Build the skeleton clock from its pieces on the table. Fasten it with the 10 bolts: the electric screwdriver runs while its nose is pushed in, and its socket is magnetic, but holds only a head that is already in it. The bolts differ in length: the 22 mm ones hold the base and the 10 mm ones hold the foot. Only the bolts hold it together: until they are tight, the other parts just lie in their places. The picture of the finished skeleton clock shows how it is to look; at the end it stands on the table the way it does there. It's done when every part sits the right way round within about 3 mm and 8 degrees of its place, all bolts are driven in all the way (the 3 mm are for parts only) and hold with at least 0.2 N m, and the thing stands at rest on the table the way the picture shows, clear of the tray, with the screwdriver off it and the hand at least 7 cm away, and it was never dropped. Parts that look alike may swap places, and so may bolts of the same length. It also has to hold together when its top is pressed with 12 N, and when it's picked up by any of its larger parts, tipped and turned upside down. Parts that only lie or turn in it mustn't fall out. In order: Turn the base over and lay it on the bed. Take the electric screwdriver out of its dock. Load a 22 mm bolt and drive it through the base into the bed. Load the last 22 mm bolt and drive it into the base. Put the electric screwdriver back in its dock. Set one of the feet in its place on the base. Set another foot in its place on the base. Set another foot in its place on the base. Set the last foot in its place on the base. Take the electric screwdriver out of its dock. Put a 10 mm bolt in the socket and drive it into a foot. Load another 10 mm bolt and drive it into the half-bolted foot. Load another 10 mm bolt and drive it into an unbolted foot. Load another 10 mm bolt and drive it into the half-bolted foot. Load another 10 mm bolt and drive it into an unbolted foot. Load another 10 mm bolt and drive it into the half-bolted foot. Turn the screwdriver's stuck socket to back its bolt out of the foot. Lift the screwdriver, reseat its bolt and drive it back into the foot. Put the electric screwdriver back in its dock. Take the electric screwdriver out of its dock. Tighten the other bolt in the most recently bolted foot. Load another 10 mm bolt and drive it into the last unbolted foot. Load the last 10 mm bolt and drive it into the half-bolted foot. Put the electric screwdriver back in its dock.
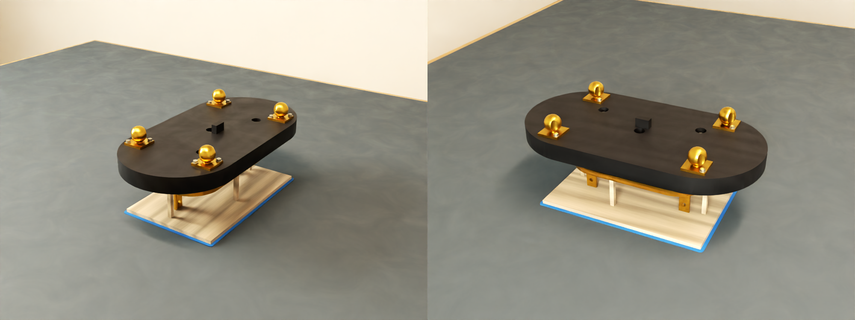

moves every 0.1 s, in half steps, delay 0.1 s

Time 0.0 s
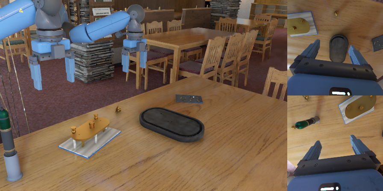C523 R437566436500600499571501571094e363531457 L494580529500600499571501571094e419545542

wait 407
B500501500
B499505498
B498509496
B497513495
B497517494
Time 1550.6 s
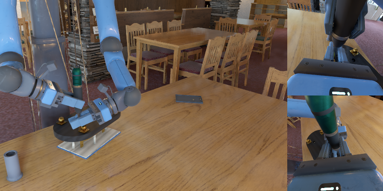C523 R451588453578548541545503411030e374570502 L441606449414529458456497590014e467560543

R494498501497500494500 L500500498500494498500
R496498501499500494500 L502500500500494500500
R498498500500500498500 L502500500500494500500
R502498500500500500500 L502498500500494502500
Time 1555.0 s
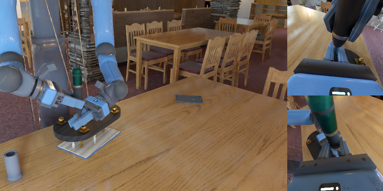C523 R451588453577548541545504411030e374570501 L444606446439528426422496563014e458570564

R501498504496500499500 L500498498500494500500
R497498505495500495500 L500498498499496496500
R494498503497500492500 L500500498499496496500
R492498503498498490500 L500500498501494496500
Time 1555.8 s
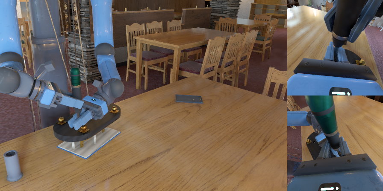C523 R450588453579546541545502411030e373570502 L444606446446530421417498556014e456571567

R504500501499500504500 L504498499501494506500
R507500503497500507500 L504498499501496506500
R505502503 L502500500501496504500
R503500504496498503500 L502500500498494502500
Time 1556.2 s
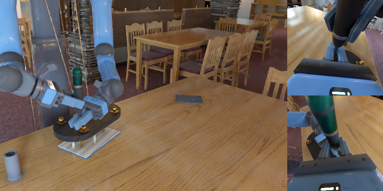C523 R451588453577549541545504411030e374570502 L444606446448528419415495553014e456572568

R501500504496498499500 L500500502498494500500
R497498505495500495500 L500500502500494498500
R494498503497500492500 L500500502501494496500
R494498501499500492500 L500500500501494496500
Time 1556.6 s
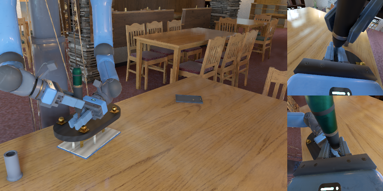C523 R451588453578548540545502411030e374570502 L445606446452528417413497549014e455572570

R494498501499500492500 L502500500502496498500
R498498500499498494500 L502500500502496500500
R500498500500498498500 L504500499502494502500
R502498502500500500500 L504500499501494504500
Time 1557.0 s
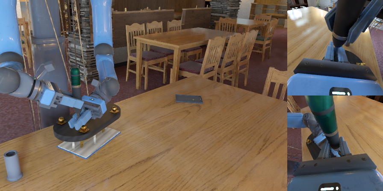C523 R450588453579546541545502411030e373570502 L445606445455530416411498546014e455572571

R504498501498500502500 L504500501501494504500
R504498501500500502500 L504500501501494504500
hold
R498498500502500498500 L502502500502498500500
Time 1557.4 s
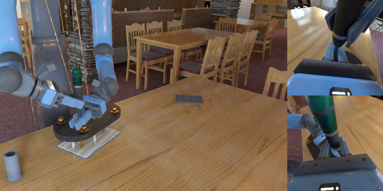C523 R451588453578548541545504411030e374570501 L445606445458529414410496543014e454572572

R496498501
hold
hold
hold
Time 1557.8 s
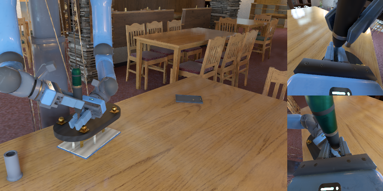C523 R451588452578547541545504411030e374570501 L445606445459530414409496542014e454572572

hold
hold
hold
R498498500
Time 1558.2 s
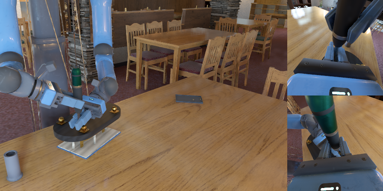C523 R451588453578547541545504411030e374570501 L445606445459530414409496542014e454572572

hold
hold
hold
hold
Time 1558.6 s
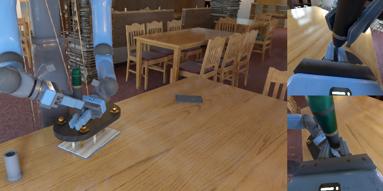C523 R451588452578547541545504411030e374570501 L445606445459530414409496542014e454572572

hold
hold
hold
hold
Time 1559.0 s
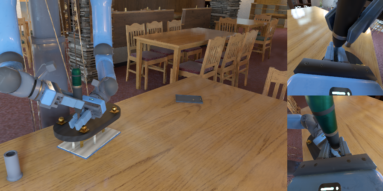C523 R451588452578547541545504411030e374570501 L445606445459530414409496542014e454572572

hold
hold
hold
hold
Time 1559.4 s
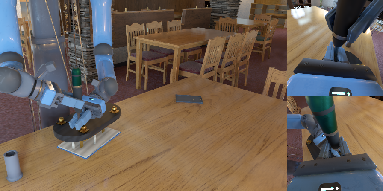C523 R451588452578547541545504411030e374570501 L445606445459530414409496542014e454572572

hold
hold
hold
hold
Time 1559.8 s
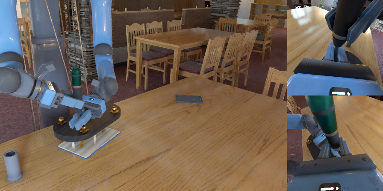C523 R451588452578547541545504411030e374570501 L445606445459530414409496542014e454572572

hold
hold
hold
hold
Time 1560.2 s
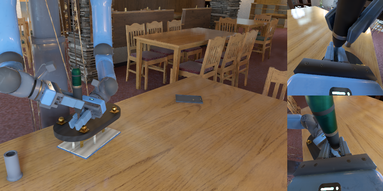C523 R451588452578547541545504411030e374570501 L445606445459530414409496542014e454572572

hold
hold
hold
hold
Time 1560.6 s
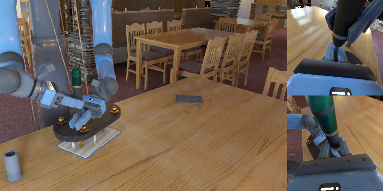C523 R451588452578547541545504411030e374570501 L445606445459530414409496542014e454572572

hold
hold
hold
L502500502
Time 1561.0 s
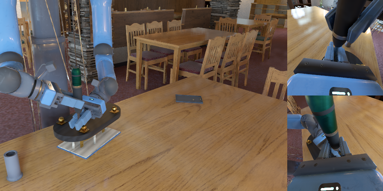C523 R451588452578547541545504411030e374570501 L445606445459530414409496542014e454572572

L502500502500500502514
L502500502500500502505
hold
hold
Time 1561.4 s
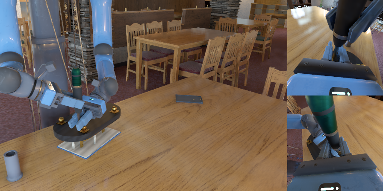C523 R451588452578547542545504411030e374570501 L445606445459530414409496542027e454572572

hold
hold
hold
hold
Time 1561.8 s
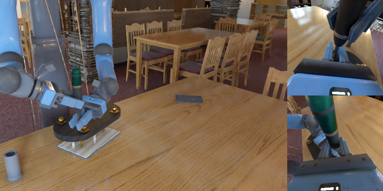C523 R451588452578547542545504411030e374570501 L445606445459530414409496542019e454572572

L498500500500502500500
L494500501500512500500
L492498503500526500500
L493498505500532500500
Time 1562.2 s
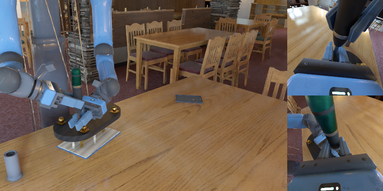C523 R451588452578547541545504411030e374570501 L445606445453530417412496548019e455572571

L493498507500532500500
L491498507500532500500
L493498507500532500500
L493500507500532500500
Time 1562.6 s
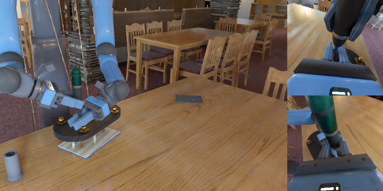C523 R451588452578547541545504411030e374570501 L443606447434529431427496568019e459570563

L495500505500530500500
L497498505500520500500
L498498502
hold
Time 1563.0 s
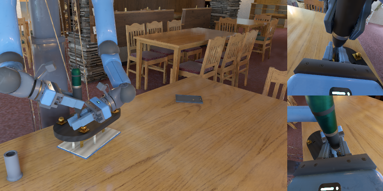C523 R451588452578547542545504411030e374570501 L442606448423529443440496580019e463566553

L500498500500500498481
hold
hold
hold
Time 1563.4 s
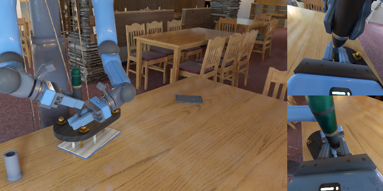C523 R451588452578547542545504411030e374570501 L442606447423530443440497580019e463566553

hold
hold
hold
hold
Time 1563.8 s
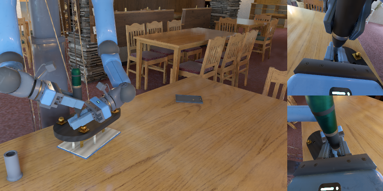C523 R451588452578547541545504411030e374570501 L442606448423530443440496580014e463566553

hold
L500500500500500500500
hold
hold
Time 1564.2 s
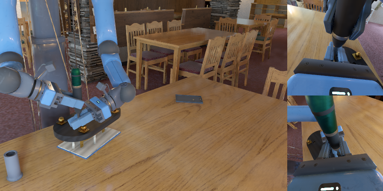C523 R451588452578547541545504411030e374570501 L442606448423530443440496580014e463566553

hold
hold
hold
hold
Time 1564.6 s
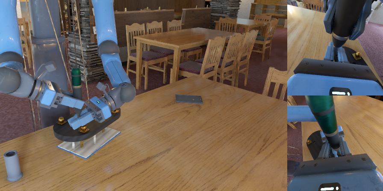C523 R451588452578547541545504411030e374570501 L442606448423530443440496580014e463566553

hold
hold
hold
hold
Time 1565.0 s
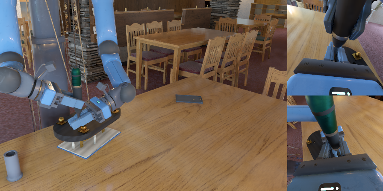C523 R451588452578547541545504411030e374570501 L442606448423530443440496580014e463566553

hold
hold
hold
hold
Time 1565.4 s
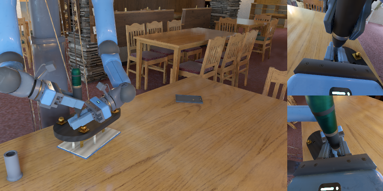C523 R451588452578547541545504411030e374570501 L442606448423530443440496580014e463566553

hold
hold
hold
hold
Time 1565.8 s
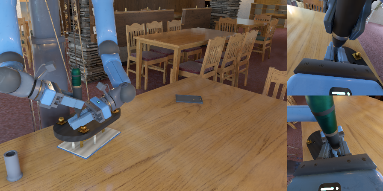C523 R451588452578547541545504411030e374570501 L442606448423530443440496580014e463566553

hold
hold
hold
hold
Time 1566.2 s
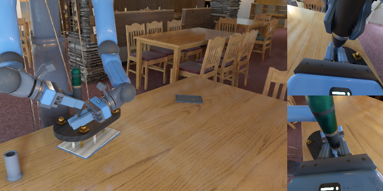C523 R451588452578547541545504411030e374570501 L442606448423530443440496580014e463566553

hold
L500500500500500500514
L500500500500500500505
hold
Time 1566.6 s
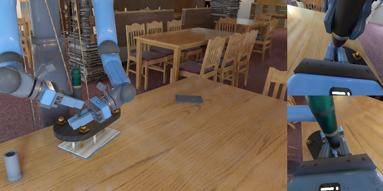C523 R451588452578547541545504411030e374570501 L442606448423530443440496580014e463566553

hold
hold
hold
hold
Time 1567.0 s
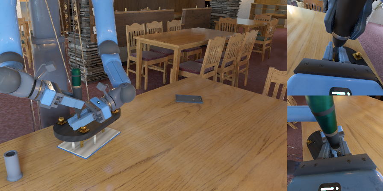C523 R451588452578547542545504411030e374570501 L442606447423530443440496580019e463566553

L499498504500508500500
L497498507500522500500
L495500507500530500500
L495500507500532500500
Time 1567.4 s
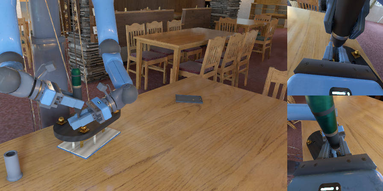C523 R451588452578547541545504411030e374570501 L442606448418529452448496586019e465564549

L497498507500524500500
hold
hold
L498498502500500500481
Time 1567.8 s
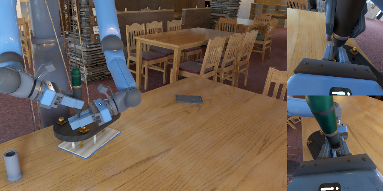C523 R451588452578547542545504411030e374570501 L441606449412529463460497592019e468557540

hold
L500500500
hold
hold
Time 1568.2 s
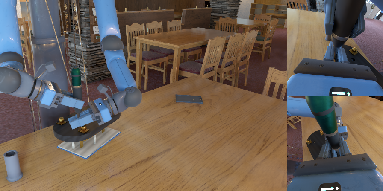C523 R451588452578547541545504411030e374570501 L441606449412529463460496592014e468557540

hold
hold
hold
L500500500500500498500
